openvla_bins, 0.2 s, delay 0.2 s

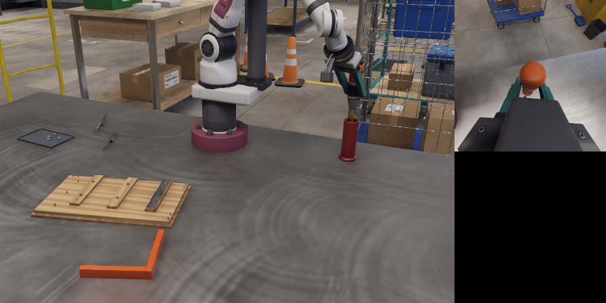R 334 -159 1229, 43 53 73, 73 27 -63, 34. Camera 1318, -1 -91 -41

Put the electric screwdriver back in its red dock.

129 136 132 128 128 128 78
